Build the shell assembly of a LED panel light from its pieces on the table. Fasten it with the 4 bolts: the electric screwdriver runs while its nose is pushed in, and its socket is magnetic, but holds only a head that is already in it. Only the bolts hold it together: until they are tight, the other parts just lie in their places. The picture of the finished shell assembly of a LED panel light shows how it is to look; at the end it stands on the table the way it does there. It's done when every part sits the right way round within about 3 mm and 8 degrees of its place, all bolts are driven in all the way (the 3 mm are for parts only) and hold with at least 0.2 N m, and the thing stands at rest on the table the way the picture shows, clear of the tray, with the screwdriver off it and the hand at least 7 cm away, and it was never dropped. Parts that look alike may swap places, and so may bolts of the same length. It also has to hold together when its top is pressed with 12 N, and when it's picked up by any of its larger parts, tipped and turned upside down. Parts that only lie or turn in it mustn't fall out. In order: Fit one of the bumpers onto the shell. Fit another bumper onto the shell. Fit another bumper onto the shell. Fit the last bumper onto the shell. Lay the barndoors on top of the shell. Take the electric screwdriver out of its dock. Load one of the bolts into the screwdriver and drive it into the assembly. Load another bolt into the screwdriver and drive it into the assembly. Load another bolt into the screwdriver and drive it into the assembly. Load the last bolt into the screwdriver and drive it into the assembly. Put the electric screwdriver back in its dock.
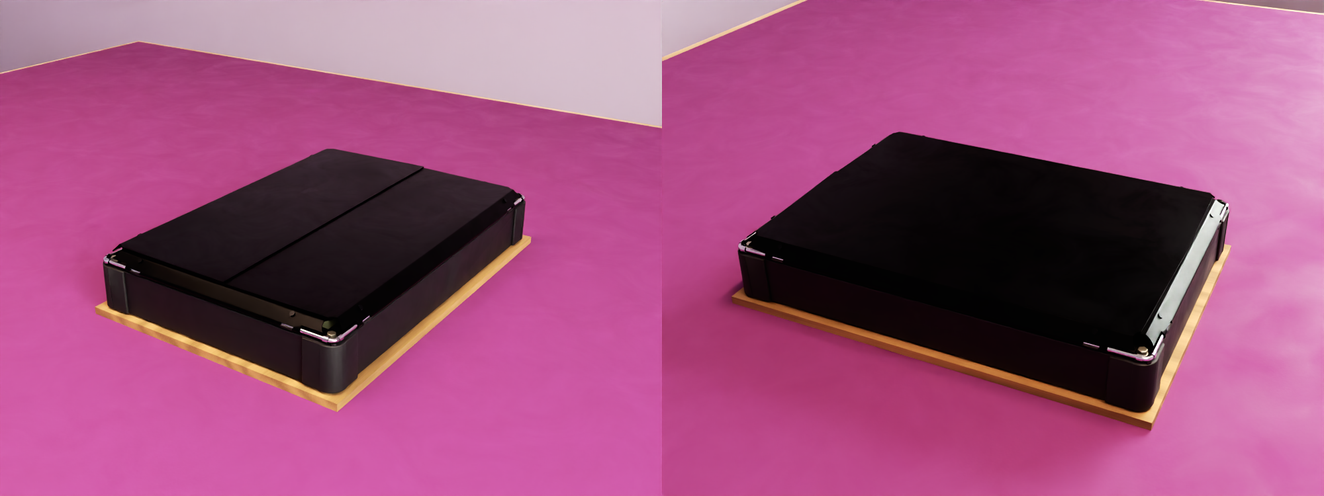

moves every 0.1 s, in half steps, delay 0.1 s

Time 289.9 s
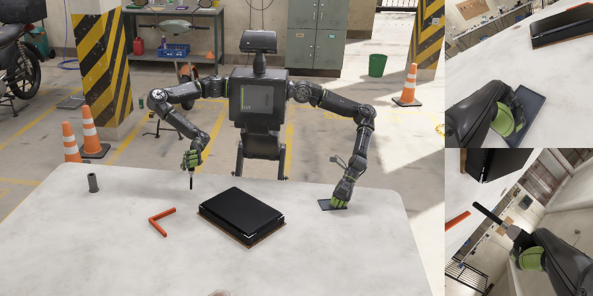C528 R447732643422498437563501422000t535562603i520536569m505534570r491531565l478531560e415692728 L614788646474596513544500590000t518461606i519447608m506456574r490460566l479461559e664713725

L501488503t500501500i500501500
L499482502t500499498i500503498m500500499r500500499l500500499
L499476502t500497498i500504497m500500497r500500497l500500497
L501470503
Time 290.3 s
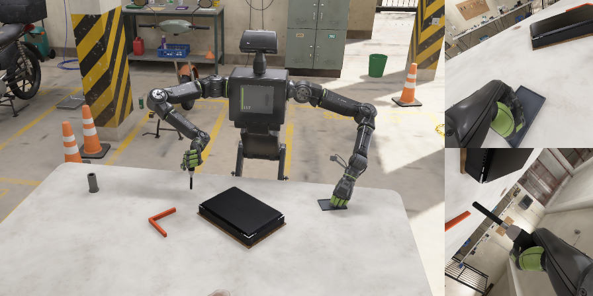C528 R447732643422498437563501422000t535562603i520536569m505534570r491531565l478532561e415692728 L615787646474596513544500590000t518462606i519448608m506456574r490460566l479461559e665712725

Rl501509490 L501472503t501495498i501504498m500500497r500500497l501500497
Ri499509490 Lm500500497r500500497
Lm500500497r500500497l500500498
Rr498511484 Lm500500497r500500497l500500498
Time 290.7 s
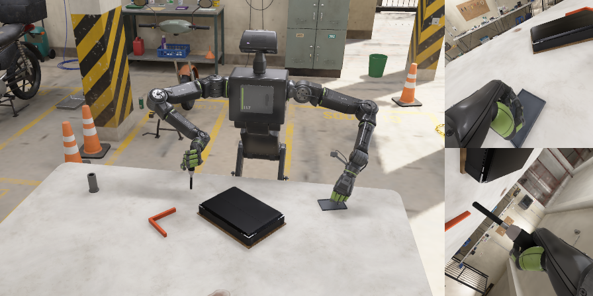C528 R447732643422498437563501422000t535562603i520536569m505534570r491531565l478531561e415692728 L615782646474596513544500590000t518461606i519449608m506456570r490460562l479460555e666708725

Ri500509490 Lt500496498m500500497r500500497l500500498
Lm500500497l500499498
Lm500500497r500499498l500499498
Rr499511484
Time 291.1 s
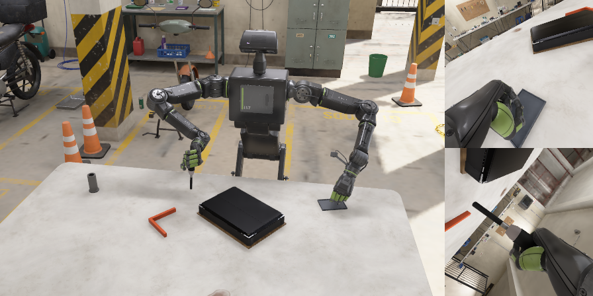C528 R447732643422498437563501422000t535562603i520536569m505534570r490531565l478531561e415692728 L615782646474596513544500590000t518461606i520449608m506456565r491460558l479460552e666708725

Lm500499498l500499499
Lr499499499
hold
Lr499499499
Rr500511484 Lr500498499
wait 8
Rm501512488
hold
Rr499511484
Rm500512488
hold
hold
hold
hold
hold
Rm499512488
hold
hold
R504498501501500498500i501509490 L497496501t501492496i501507495m500500501r500500501l500500501
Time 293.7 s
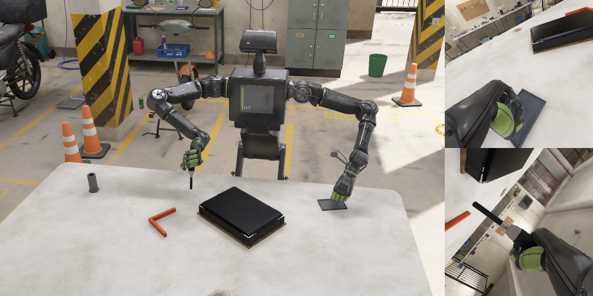C528 R447732643422498437563501422000t535562603i520536569m505534570r491531565l478531560e415692728 L615782646474596513544500590000t518461606i520449608m506455563r490457556l478459551e666708725

R516500499502500494500 L493496500500498500500t502486492i502513491m500500502r500501501
R533502491503498488500 L488494499502496504500t503482488i504517487m500500501
R557506483505498479500 L482492495503494507500
R578508478507498476500t499503499i500509490e538508444 L477492491503492509500t503481487m500500499r500499499l500500499
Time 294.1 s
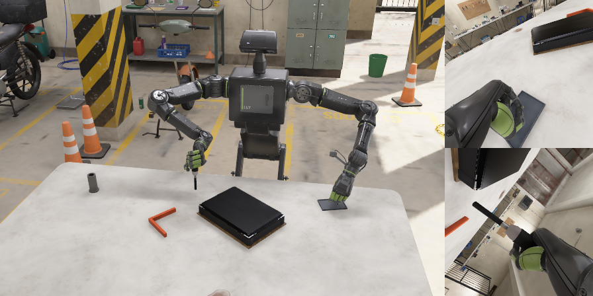C528 R452733641423504437563498423000t535562603i520536569m505534570r491531565l478531560e416693726 L613782646472595513542500591000t518461606i519449608m506455564r490458557l478459552e666709725

R587510475506498473500 L471492490505490513500e493518493
R592510476508496471500 L466488489506486516500
R593508474507496468500m500512489 L462482484506484516500
R590516474510496468500 L455490488509484518500
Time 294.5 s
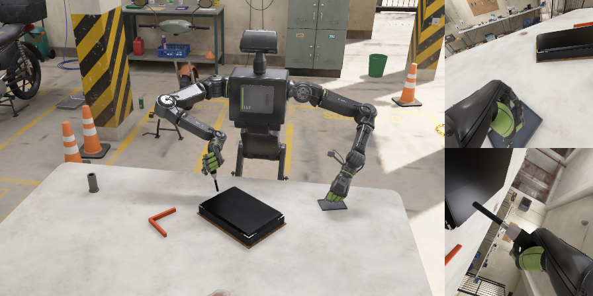C528 R472736635427522436563489423000t535562604i520536569m505534570r491531565l478531560e426694713 L606780643461591514534500594000t518461606i519449608m506455563r490457556l478459551e664712724

R590510472509496470500l502509490 L454486486508484520500
R590512472509496470500e557518459 L452486484508482520500
R590512472507496468500 L454486483508482517500
R587510472506496470500 L454486483506482519500
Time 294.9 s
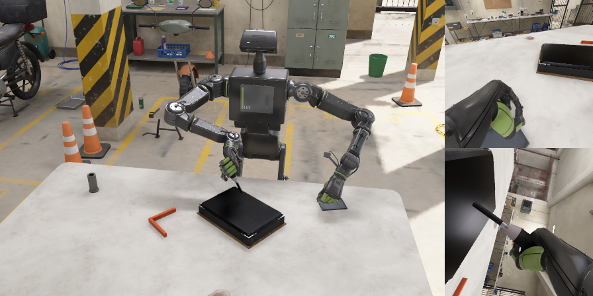C528 R492740628435542437562480424000t535562604i520536569m505534570r491531565l478531560e438699704 L596777639447583514522497598000t518461606i519449608m506455563r490457556l478459551e662717721

R587516475508496471500e557522469 L452488484508482520500
R589514476509496470500 L455484484508484520500
R589512476507496468500l501509490 L457484485506484519500
R587512475506496470500i499509490e560522480 L457482485508482517500
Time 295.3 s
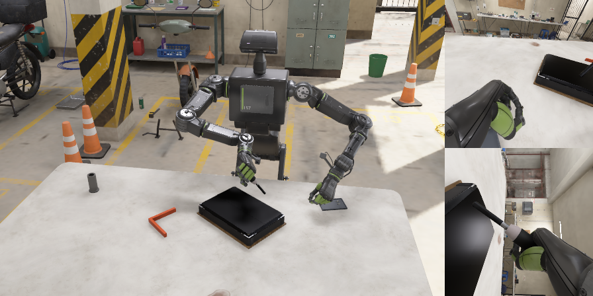C528 R512745622447558438558471424000t535562604i520536569m505534570r491531565l478531560e451704697 L586774635433574511510494599000t518461606i519449608m506455563r490457556l478459551e658723719

R583516477506496473500 L457486488508484517500
R576518481506496477500 L459486489507486515500
R560520490504496483500 L465488491505490511500
R546520497501498488500e539514495 L471488492503492509500
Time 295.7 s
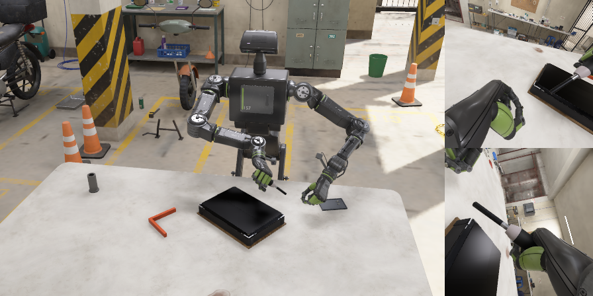C528 R530750617460569440554465423000t535562604i520536569m505534570r491531565l478531560e464710693 L577772631424565507500489599000t518461606i519449608m506455563r490457556l478459551e655727716

R532518503 L479488495503494507500
R524514504i500509490r498511485 L484490499501496506500
R515510506 L489494502501498503500
R508504506
